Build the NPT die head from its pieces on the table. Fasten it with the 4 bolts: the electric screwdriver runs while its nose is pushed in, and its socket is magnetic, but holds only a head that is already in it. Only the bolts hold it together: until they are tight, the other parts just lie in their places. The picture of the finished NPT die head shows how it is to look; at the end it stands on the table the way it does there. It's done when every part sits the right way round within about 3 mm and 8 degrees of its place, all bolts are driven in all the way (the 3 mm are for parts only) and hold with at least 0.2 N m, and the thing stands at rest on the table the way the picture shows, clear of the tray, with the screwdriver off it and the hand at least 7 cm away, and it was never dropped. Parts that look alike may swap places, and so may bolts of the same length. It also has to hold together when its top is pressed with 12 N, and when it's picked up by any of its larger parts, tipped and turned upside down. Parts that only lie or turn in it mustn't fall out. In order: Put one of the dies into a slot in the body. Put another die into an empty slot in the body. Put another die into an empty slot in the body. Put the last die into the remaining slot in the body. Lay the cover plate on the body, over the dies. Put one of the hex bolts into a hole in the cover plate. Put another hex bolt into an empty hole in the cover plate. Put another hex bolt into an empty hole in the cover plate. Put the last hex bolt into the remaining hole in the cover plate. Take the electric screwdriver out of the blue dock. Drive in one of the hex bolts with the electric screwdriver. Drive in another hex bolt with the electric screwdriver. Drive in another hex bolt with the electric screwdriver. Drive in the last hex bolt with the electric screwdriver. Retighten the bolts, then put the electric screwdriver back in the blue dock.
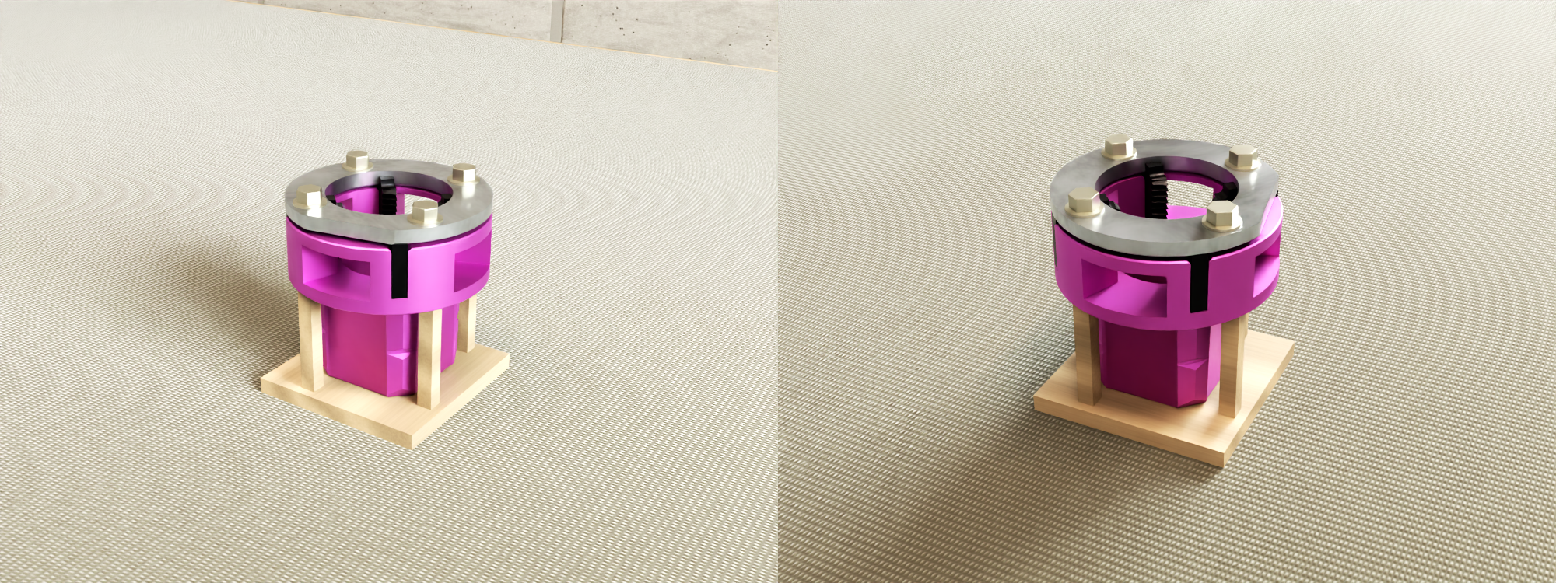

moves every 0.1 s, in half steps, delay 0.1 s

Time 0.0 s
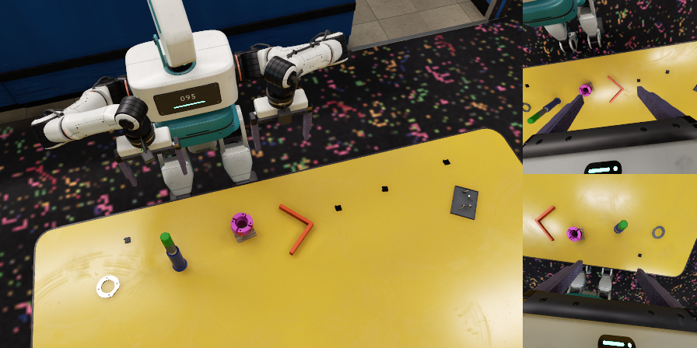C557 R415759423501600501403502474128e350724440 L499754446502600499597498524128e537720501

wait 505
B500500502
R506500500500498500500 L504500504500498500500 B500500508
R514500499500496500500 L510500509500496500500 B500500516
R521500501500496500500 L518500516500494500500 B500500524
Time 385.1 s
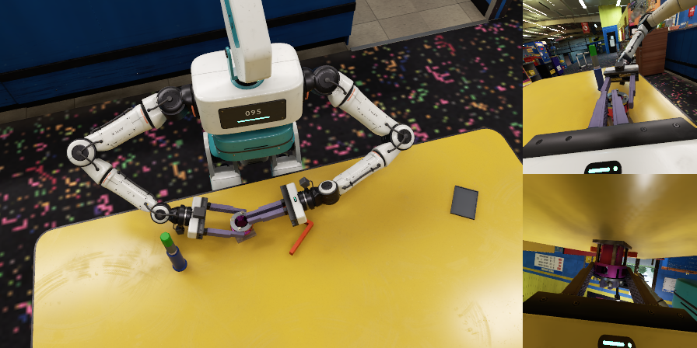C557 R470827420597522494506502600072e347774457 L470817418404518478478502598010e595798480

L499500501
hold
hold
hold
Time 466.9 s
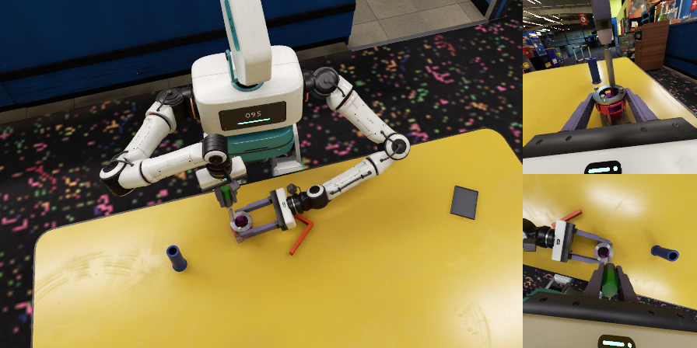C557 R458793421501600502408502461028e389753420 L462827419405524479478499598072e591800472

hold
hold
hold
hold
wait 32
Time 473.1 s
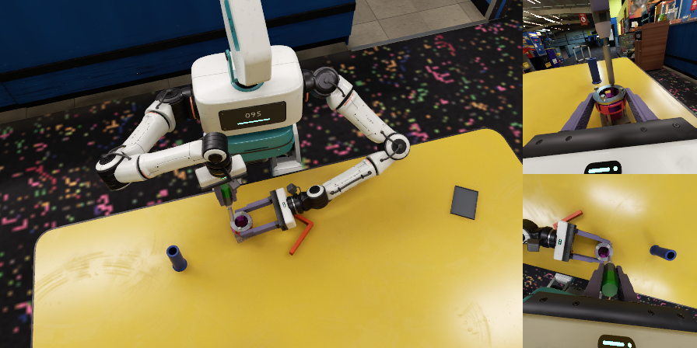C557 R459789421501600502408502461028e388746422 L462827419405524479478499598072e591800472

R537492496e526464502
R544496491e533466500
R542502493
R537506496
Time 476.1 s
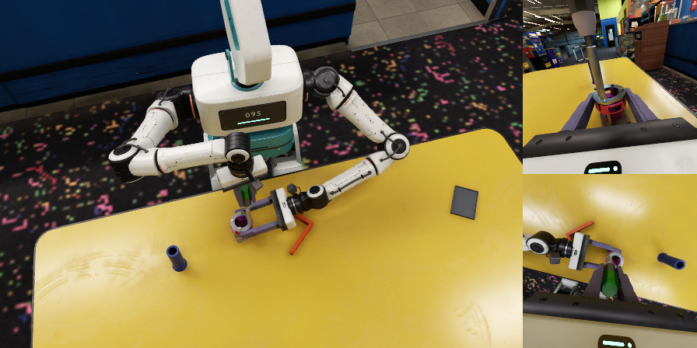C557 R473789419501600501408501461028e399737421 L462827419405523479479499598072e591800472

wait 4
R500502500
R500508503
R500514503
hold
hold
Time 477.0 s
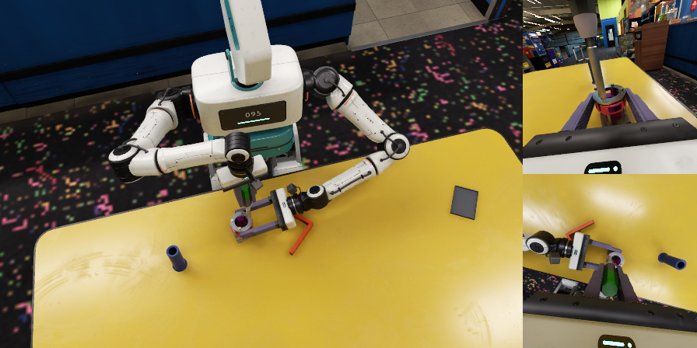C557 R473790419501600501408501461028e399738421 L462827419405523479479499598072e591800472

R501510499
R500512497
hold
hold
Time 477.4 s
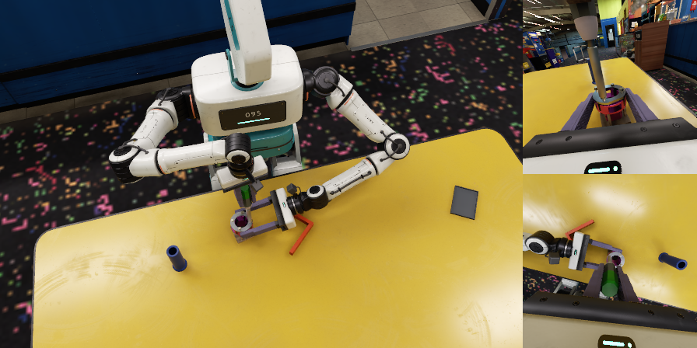C557 R473791419501600502408502461028e399738421 L462827419405524479479499598072e591800472

R499508499
R499510499
hold
R501508499
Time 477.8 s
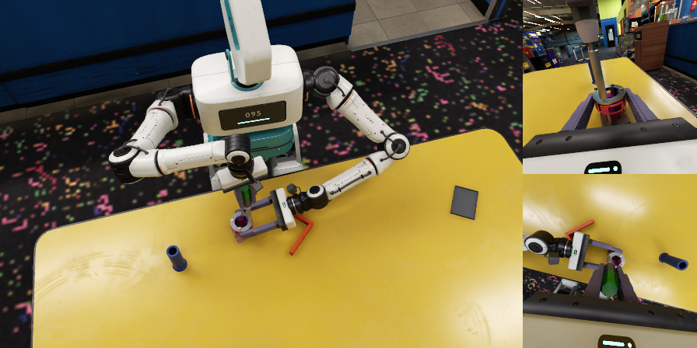C557 R473791419501600502408502461028e399739421 L462827419405524479479499598072e591800472

hold
hold
hold
Re506546484
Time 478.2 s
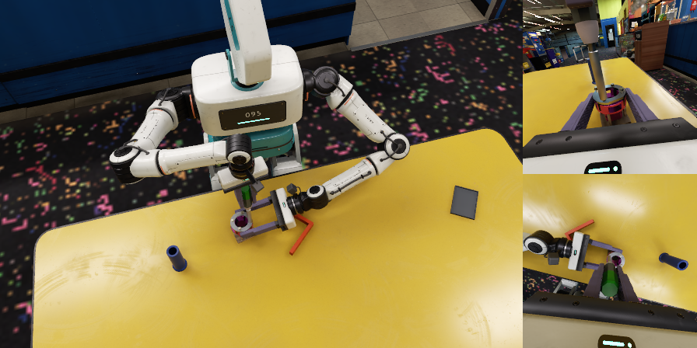C557 R473791419501600502408501461028e399739420 L462827419405523479479499598072e591800472

hold
hold
hold
hold
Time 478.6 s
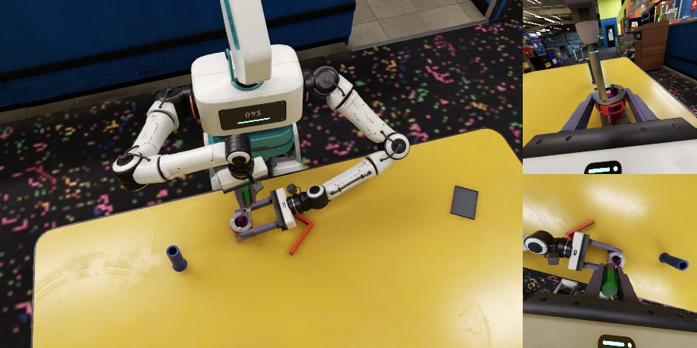C557 R473791419501600502408502461028e401744418 L462827419405523479479499598072e591800473

R500508500
R500512500
R499514499
R499514499
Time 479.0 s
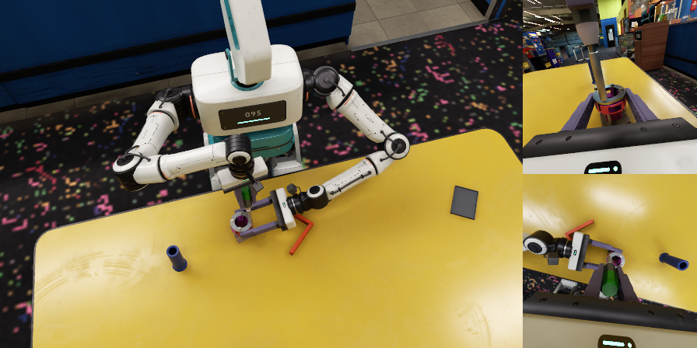C557 R473792419501600502408501461028e401744418 L462827419405524479479499598072e591800473

R500514500
R501516499
hold
R500516497
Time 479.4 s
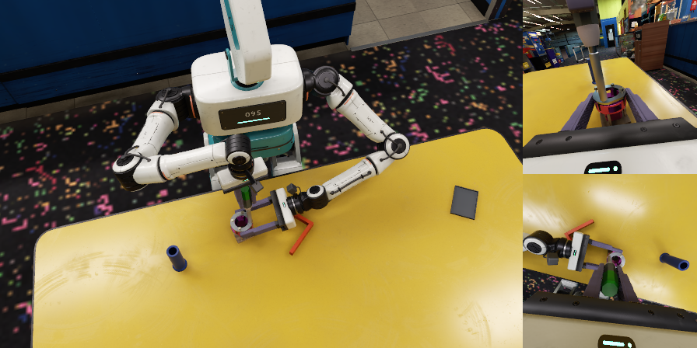C557 R473792420501600502408502461028e400744418 L462827419405524479479499598072e590800473

R499518499
hold
hold
hold
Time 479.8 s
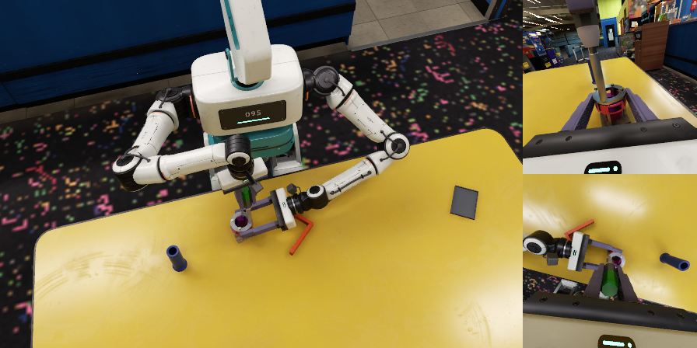C557 R473793419501600502408502461028e400745418 L462827419405524479479499598072e590800473

hold
hold
hold
hold
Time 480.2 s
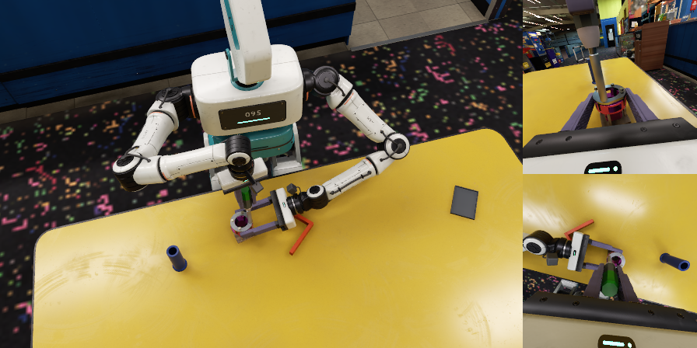C557 R473793419501600502408502461028e400745418 L462827419405524479479499598072e591800472

R501516499
R501516499
hold
R499516499
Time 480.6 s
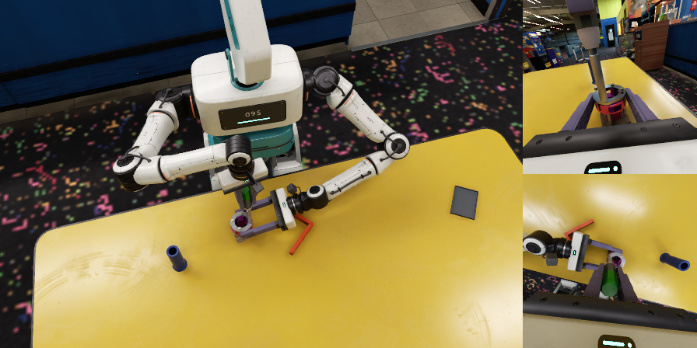C557 R473793419501600502408501461028e401745418 L462827419405524479479499598072e591800472

hold
R499518499
hold
hold
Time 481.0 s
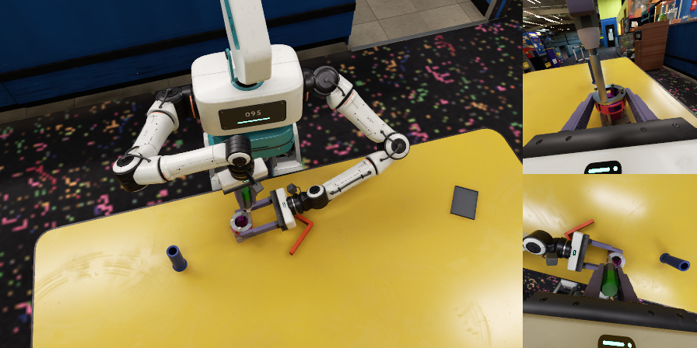C557 R473793419501600502408502461028e400745418 L462827419405524479479499598072e590800472

hold
hold
hold
hold
hold
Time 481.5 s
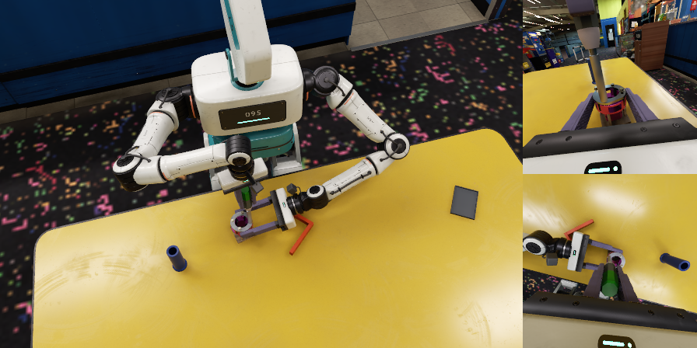C557 R473793420501600502408502461028e400745418 L462827419405524479479499598072e590800472

Re516568485
hold
hold
hold
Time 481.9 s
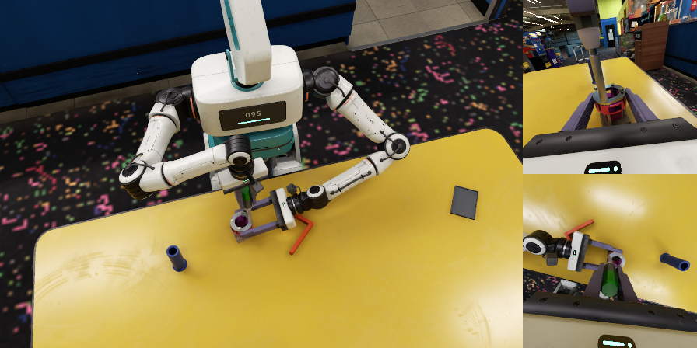C557 R473793420501600502408502461028e403752417 L462827419405524479479499598072e591800472

hold
hold
hold
hold
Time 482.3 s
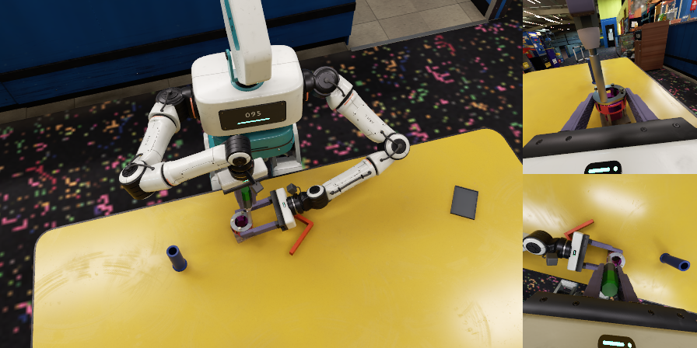C557 R473793420501600502408502461028e403752417 L462827419405524479479499598072e591800472

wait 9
R499514499
R499510499e493492502
R499500499e492480503
R499490499e495476506
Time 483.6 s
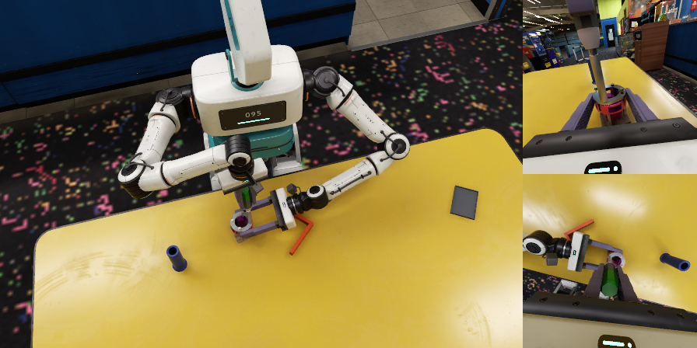C557 R473793419501600502408502461028e402751417 L462827419405524479479499598072e591800472

R496482496e492470509
R490474493e486460512
R480472487e478458515
R474482481e471466514
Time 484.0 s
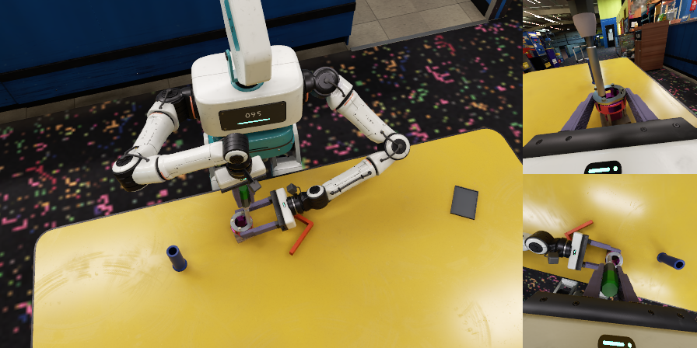C557 R471789418501600502408501461028e400745419 L462827419405524479479499598072e591800472

R472492477e468474514
R474500481e469480515
R482506487e478486512
R488506492
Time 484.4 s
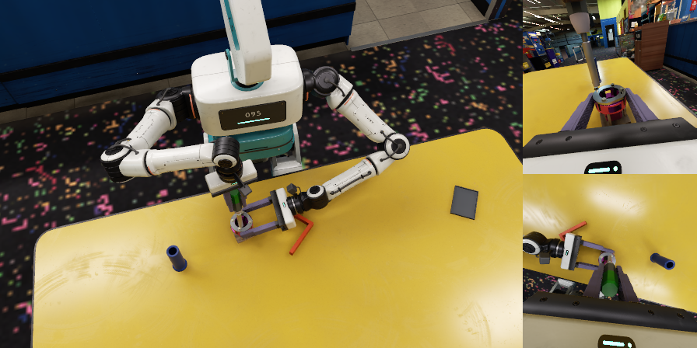C557 R465788414501600501408501461028e394739422 L462827419405524479479499598072e591800473

R496506496e492490506
R500504497
Re499490504
R500500500
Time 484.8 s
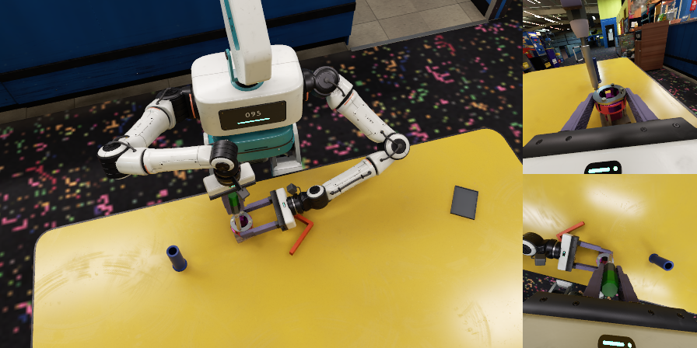C557 R465789413501600501408501461028e392737423 L462827419405524479479499598072e591800473

hold
hold
hold
hold
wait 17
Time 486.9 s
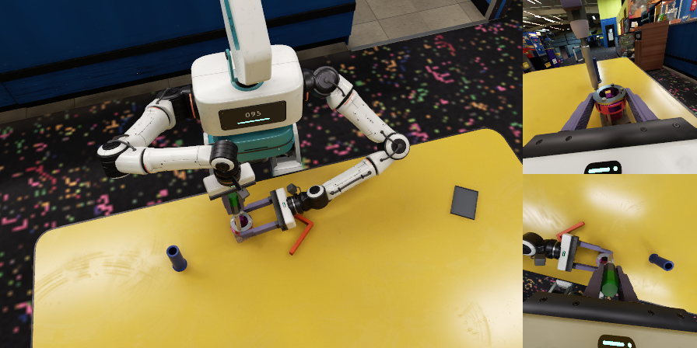C557 R465789413501600501408501461028e392736423 L462827419405524479479499598072e591800473

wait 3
R500502500
R501508501
R500512503
R500514500
hold
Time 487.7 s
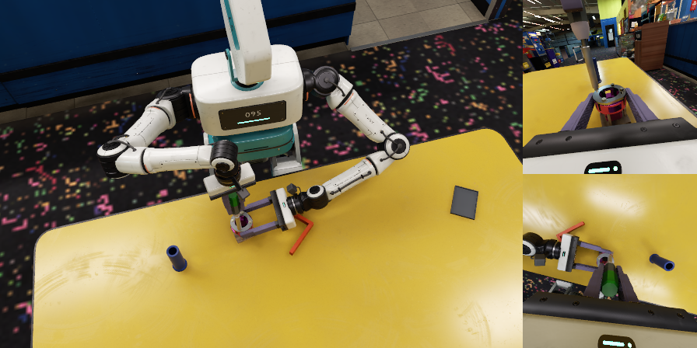C557 R465790413501600501408501461028e392736423 L462827419405524479479499598072e591800472

hold
R500510500
R501512499
hold
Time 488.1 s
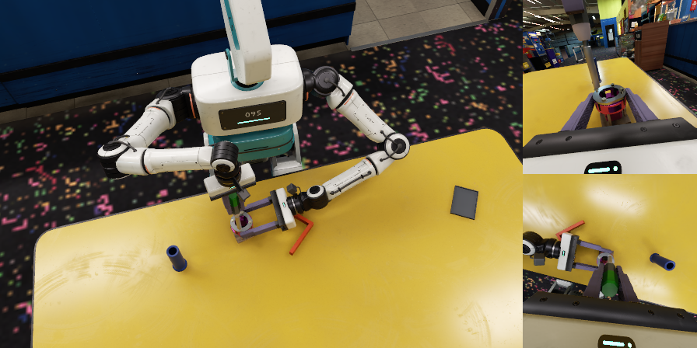C557 R465790414501600502408502461028e392737423 L462827419405524479479499598072e591800472

R499512499
hold
hold
hold
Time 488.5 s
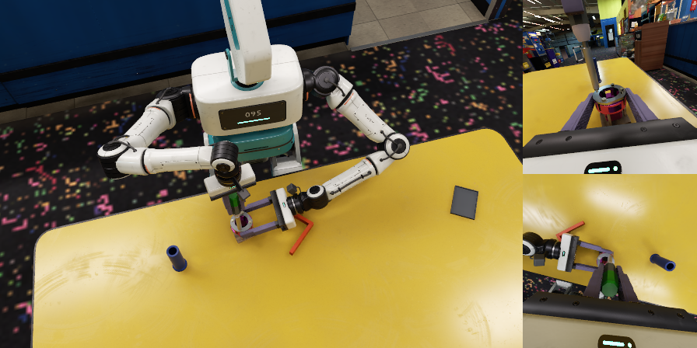C557 R465791413501600502408502461028e392737423 L462827419405524479479499598072e591800472

R499506499
hold
hold
Re511556480
